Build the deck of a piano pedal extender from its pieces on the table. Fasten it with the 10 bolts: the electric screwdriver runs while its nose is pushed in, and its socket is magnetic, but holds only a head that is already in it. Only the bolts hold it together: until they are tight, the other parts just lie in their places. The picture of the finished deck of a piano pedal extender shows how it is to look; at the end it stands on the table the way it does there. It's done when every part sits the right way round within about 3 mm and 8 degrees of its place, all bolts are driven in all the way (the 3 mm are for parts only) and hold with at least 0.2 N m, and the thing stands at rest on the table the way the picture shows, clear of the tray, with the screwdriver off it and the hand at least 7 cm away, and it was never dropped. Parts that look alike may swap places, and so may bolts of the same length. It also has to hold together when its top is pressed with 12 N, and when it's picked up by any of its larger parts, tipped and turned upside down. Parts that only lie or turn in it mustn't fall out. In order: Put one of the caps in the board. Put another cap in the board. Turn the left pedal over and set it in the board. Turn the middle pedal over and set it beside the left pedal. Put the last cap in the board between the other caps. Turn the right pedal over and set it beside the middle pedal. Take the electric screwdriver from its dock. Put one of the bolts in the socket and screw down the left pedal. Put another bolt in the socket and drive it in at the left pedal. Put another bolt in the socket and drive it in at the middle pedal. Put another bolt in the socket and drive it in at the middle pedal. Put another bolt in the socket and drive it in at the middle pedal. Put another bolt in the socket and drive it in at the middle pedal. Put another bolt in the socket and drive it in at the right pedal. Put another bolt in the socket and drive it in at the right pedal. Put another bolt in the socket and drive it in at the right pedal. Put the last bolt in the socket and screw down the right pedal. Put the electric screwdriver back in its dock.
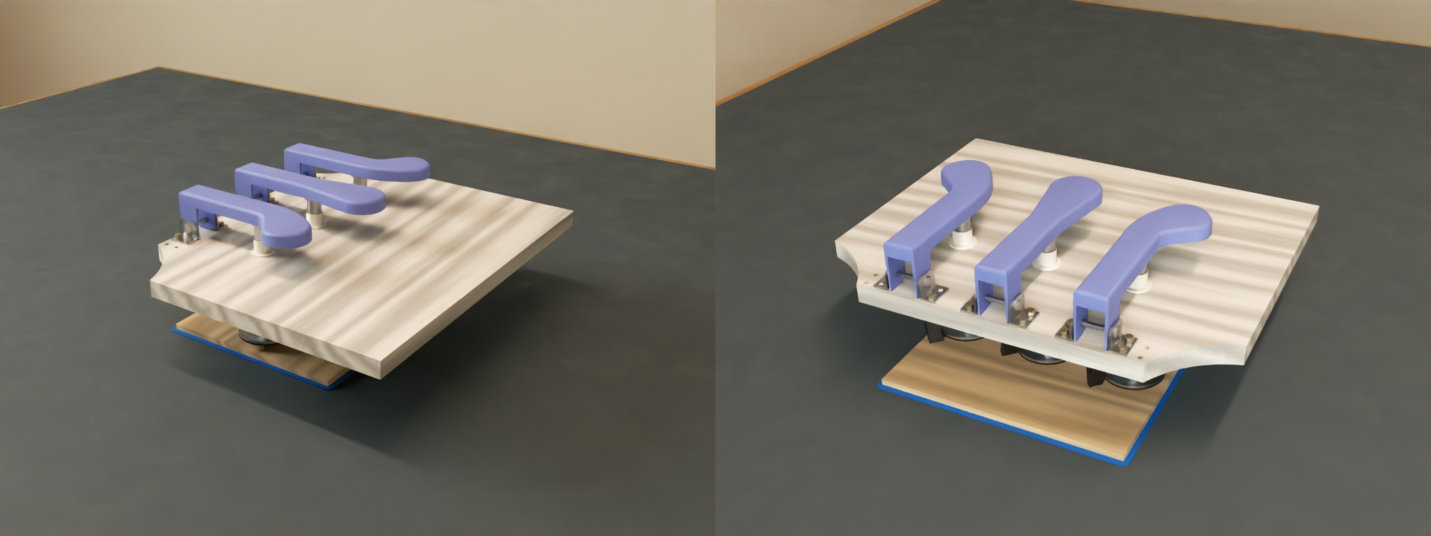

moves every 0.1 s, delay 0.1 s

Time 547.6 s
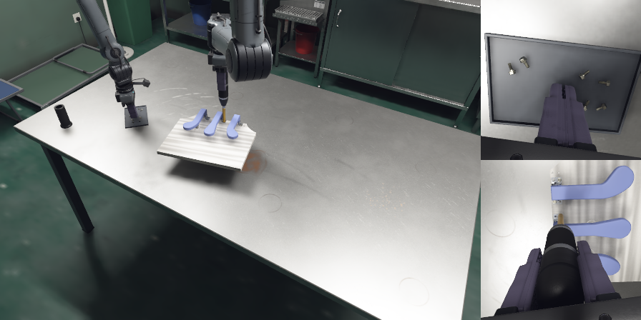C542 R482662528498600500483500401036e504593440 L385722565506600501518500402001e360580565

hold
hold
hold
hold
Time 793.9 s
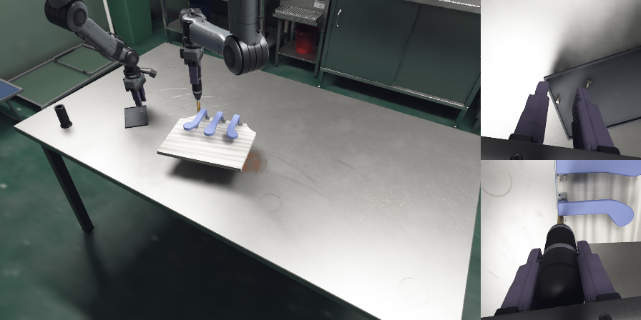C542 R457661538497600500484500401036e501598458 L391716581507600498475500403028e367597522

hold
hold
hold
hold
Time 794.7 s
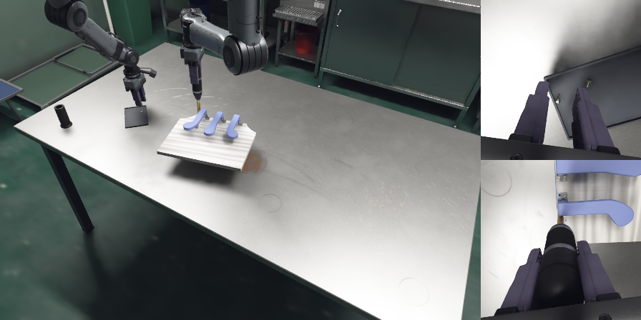C542 R457661538497600500484500401036e501598458 L391716581507600498475500403028e367597522

L493502502501499502500
R500501500 L490503502500499503500
R500502500 L489503503501499503500
R500504500 L490504503501500503500
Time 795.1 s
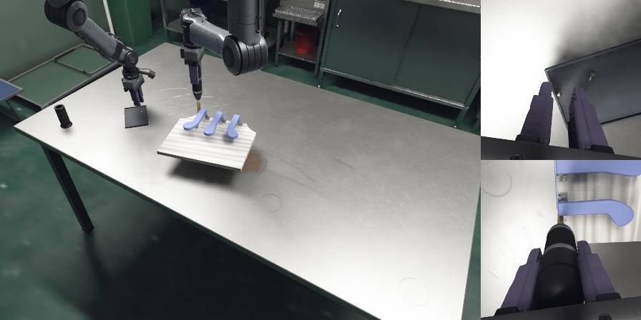C542 R457662538497600500484500401036e501598458 L387717582503600500476501403013e366597523

R500504500 L490505502501500503500
R500504500 L494505503
L497506500500499501500
R500503499 L499506500
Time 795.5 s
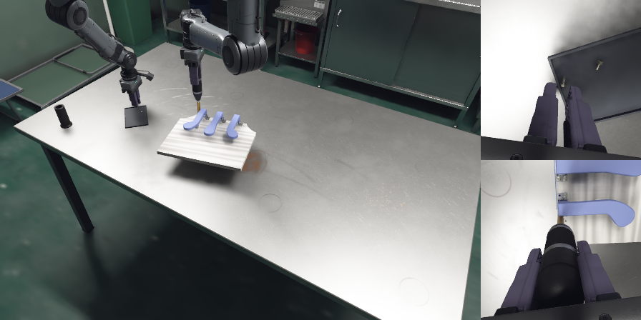C542 R457662538497600500484500401036e501598458 L384720583500600501477501403013e367596526

R500503499 L500505500
L500503500
R500503500 L499502499
hold
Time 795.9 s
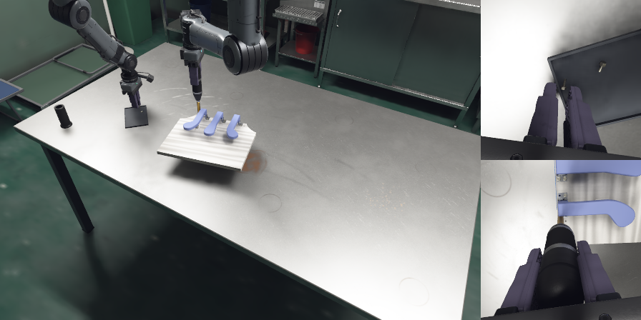C542 R457663538497600500484500401036e501598458 L384721583500600501477501403013e368597527

hold
hold
hold
L500500500500500500487
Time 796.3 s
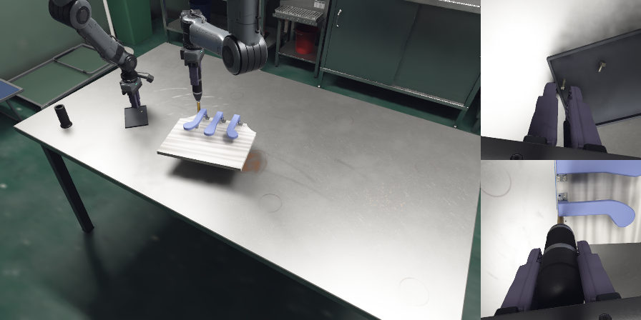C542 R457663538497600500484500401036e501598458 L384721583500600501477501403013e368597527

R500503500
hold
hold
hold
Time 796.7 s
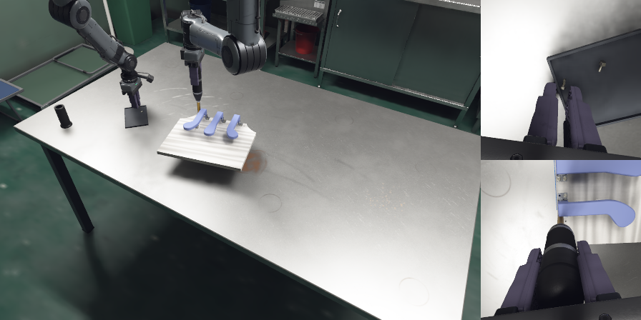C542 R457663538498600500484500401036e500598458 L384721583500600501477501403010e368597527

hold
hold
hold
hold
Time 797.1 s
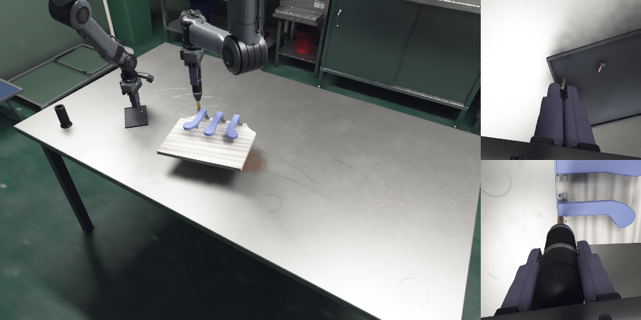C542 R457663538497600500484500401036e501598458 L384721582500600501477500403005e368597527

hold
R500503499
hold
hold
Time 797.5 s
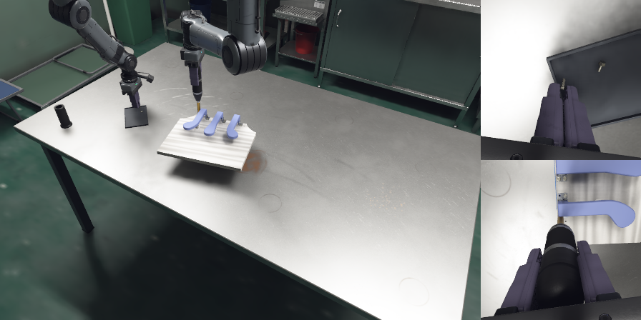C542 R457663538497600500484500401036e501598458 L384721582500600500477500403005e368597527

hold
hold
hold
hold
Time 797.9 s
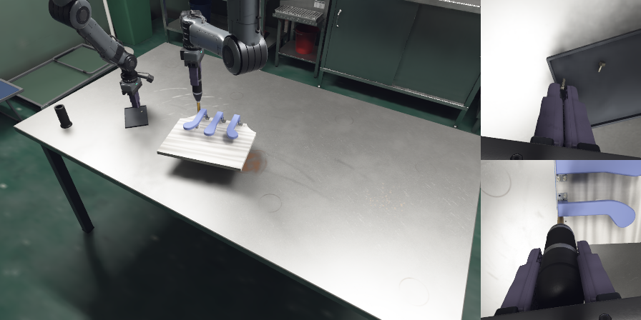C542 R457663538498600501484500401036e501598458 L384721582500600500477500403005e368597527

hold
hold
hold
hold
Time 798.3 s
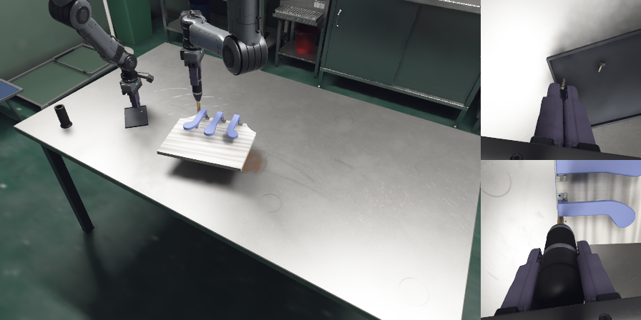C542 R457663538497600500484500401036e501598458 L384721582500600501477500403005e368597527

hold
R500502500
R500500500
R500499499
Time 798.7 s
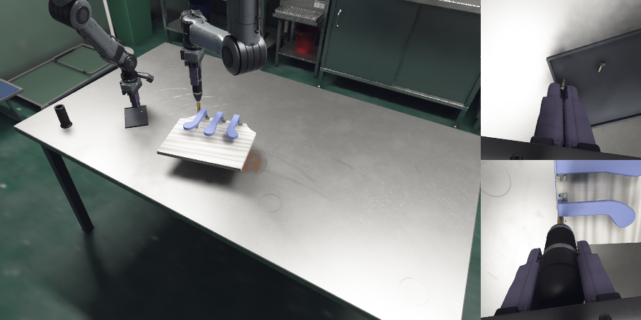C542 R457663538498600500484500401036e501598458 L384721582500600501477500403005e368597527

R501499500
R500499500
hold
hold
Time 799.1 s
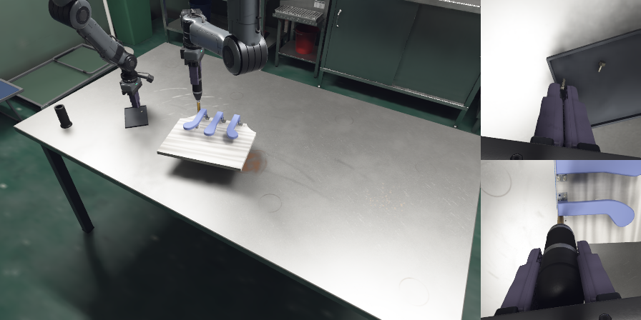C542 R457662538497600501484500401036e501598458 L384721582500600501477500403005e368597527

hold
R500500500
hold
hold
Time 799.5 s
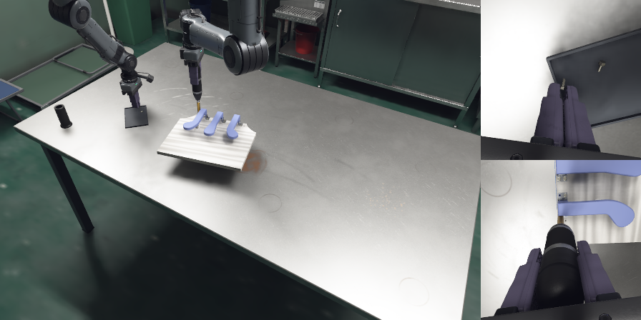C542 R458662538497600500484500401036e501598458 L384721582500600501477500403005e368597527

hold
hold
hold
hold
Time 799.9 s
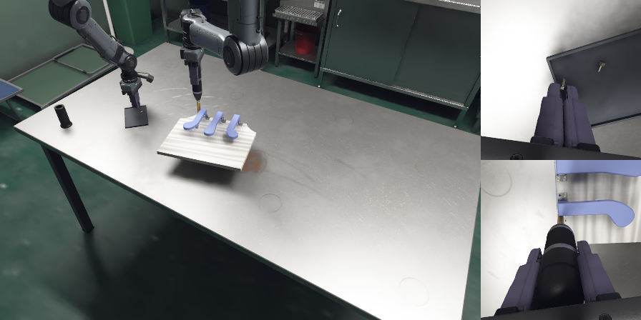C542 R458662538497600500484500401036e501598458 L384721582500600501477500403005e368597527

hold
hold
hold
hold
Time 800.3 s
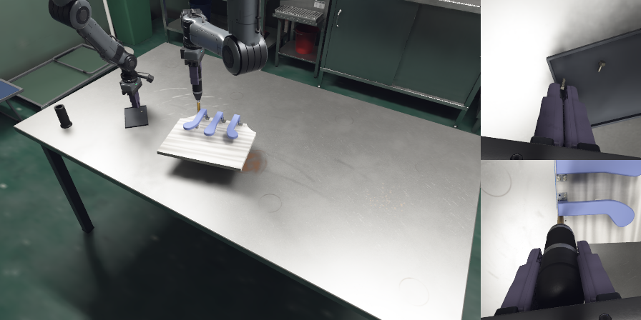C542 R457662538497600501484500401036e501598458 L384721582500600501477500403005e368597527

hold
hold
hold
hold
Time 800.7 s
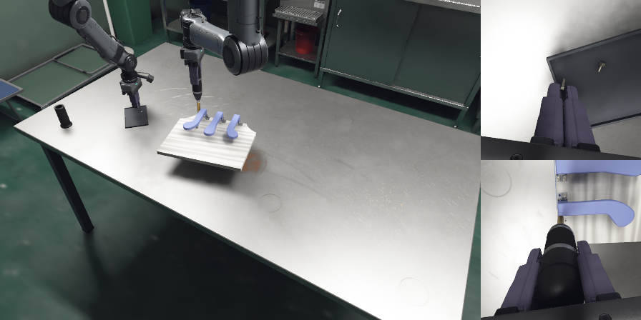C542 R457662538497600501484500401036e501598458 L384721582500600501477500403005e368597527

hold
hold
hold
hold
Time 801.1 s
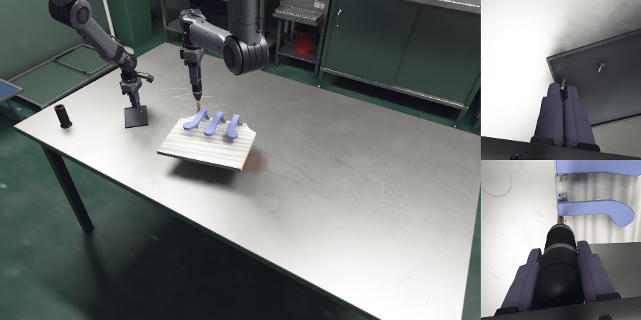C542 R457662538497600501484500401036e502598458 L384721582500600501477500403005e368597527

hold
hold
hold
hold
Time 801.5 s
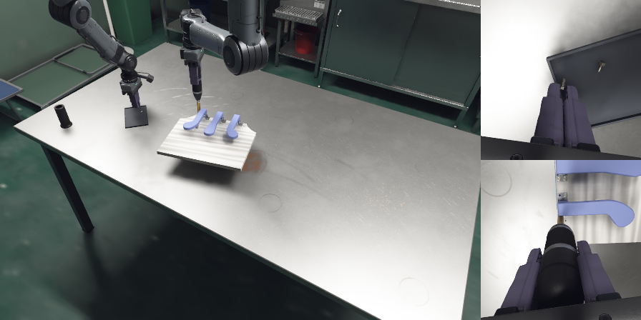C542 R458662538497600500484500401036e501598458 L384721582500600501477500403005e368597527

hold
hold
hold
hold
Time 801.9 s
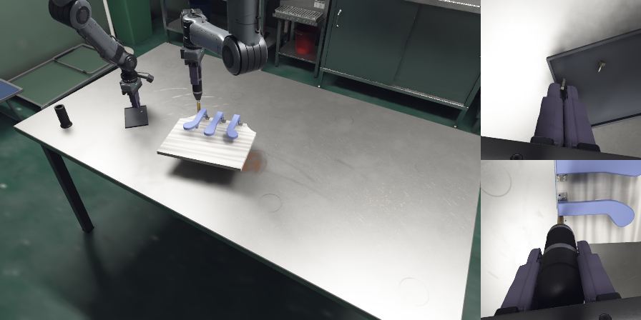C542 R457662538497600501484500401036e501598458 L384721582500600501477500403005e368597527

hold
hold
hold
hold
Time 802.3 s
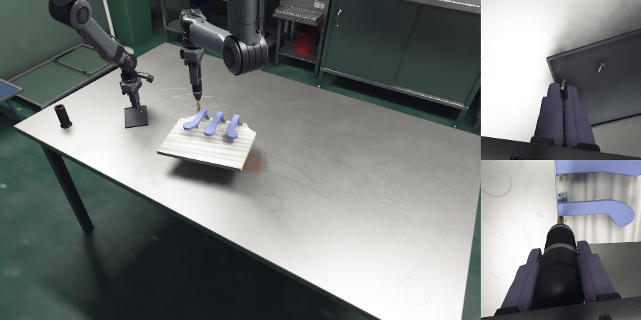C542 R457662538498600501484500401036e501598458 L384721582500600501477500403005e368597527

R500499500 L498497498
R501498500 L495491495
R499496500 L491492492
R500495500 L488498490
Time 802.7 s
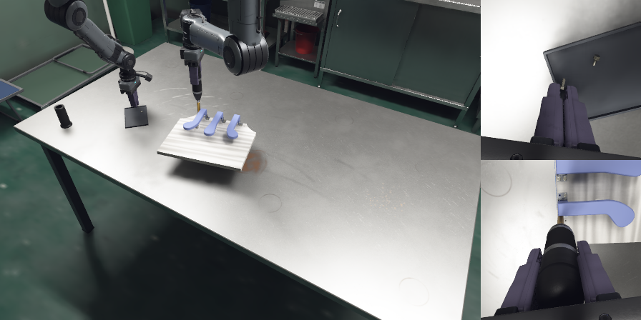C542 R458662538497600501483500401036e501598458 L382719580500600501477501403005e365596523

R500495500 L491503493
R500497500 L495506496
L499506500
L500505500500500500514
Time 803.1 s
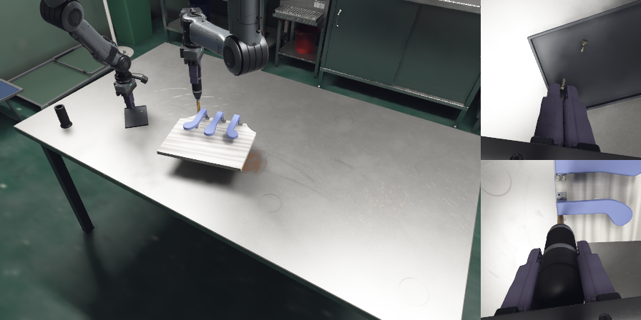C542 R457661538497600500484500401036e502598458 L379721578500600501477501403005e364596523

L500502500500500500507
hold
hold
hold
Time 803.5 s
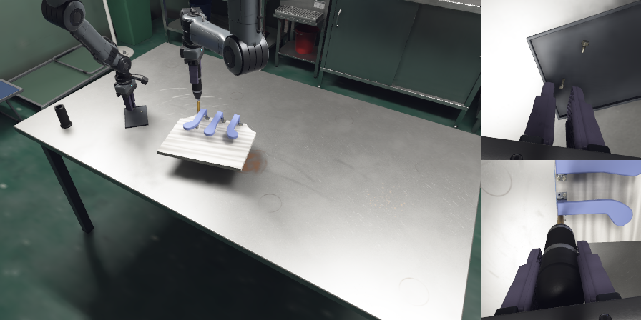C542 R457661538497600500484500401036e502598458 L379721578500600501477501403019e365596523

hold
hold
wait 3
L500501500500500500515
L504496499500500499500e496499499
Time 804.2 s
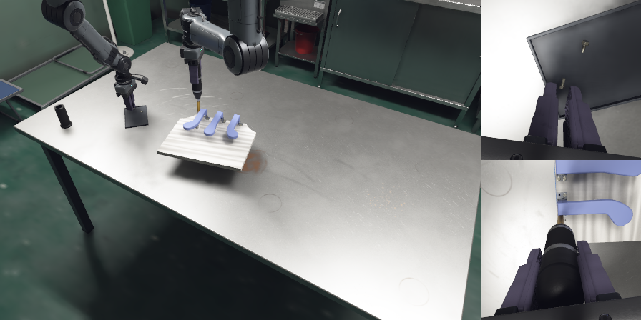C542 R457661538497600500484500401036e502598458 L379721578500600501477501403012e365596523

L509488499499500498500
L513487497499500496500
L517491497499500495500
L514495497499500496500
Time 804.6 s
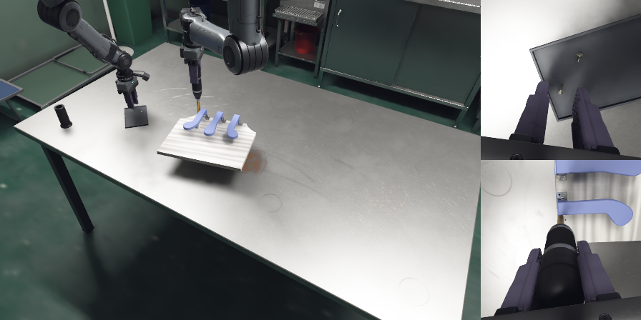C542 R457661538497600500484500401036e502598458 L385717577505600499477501403027e363596519

hold
hold
hold
L501500500
hold
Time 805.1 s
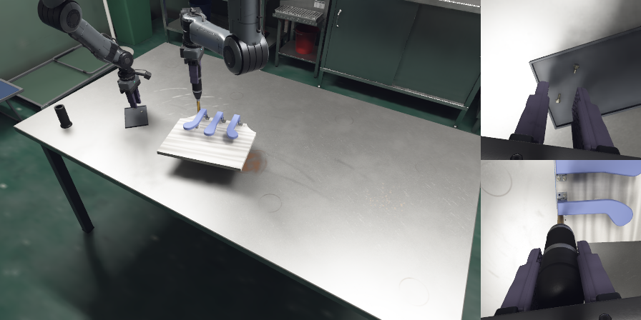C542 R457661538497600500484500401036e502598458 L386716577507600499477501403027e364596519

hold
hold
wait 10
R500495500 L500503500500502500481
R500489500 L500508500500504500500
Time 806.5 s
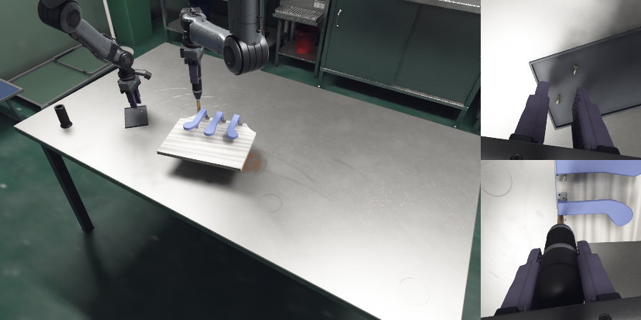C542 R457661538497600500484500401036e502598458 L386716577507600499477500403027e364596519

R501480500 L500510500500503500500
R501471501 L500510500500502500500
R500467501 L500508500
R500468501 L500505500
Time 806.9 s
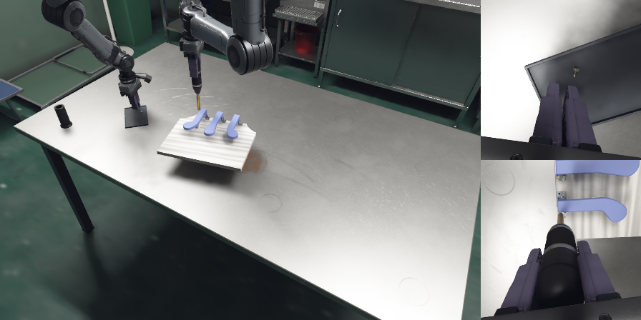C542 R458651538497600501484500401036e506597460 L386720577507600499472500404007e366596524

R500476500 L501503500
L500502500
R500497500 L500501500
L499501499
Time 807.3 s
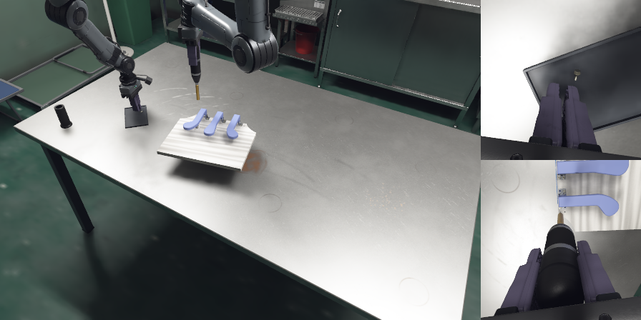C542 R458643538497600500484500401036e507597461 L386722577507600499472500404007e367596525

R500499500 L500501500
L501501500
hold
hold
L501501500500500500493
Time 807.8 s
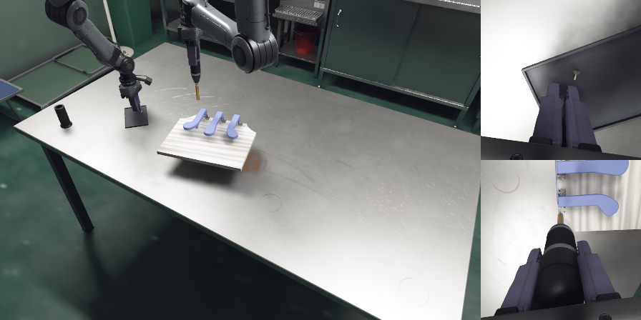C542 R457643538497600500484500401036e507597461 L386722577506600499472500404007e367596525

hold
hold
hold
hold
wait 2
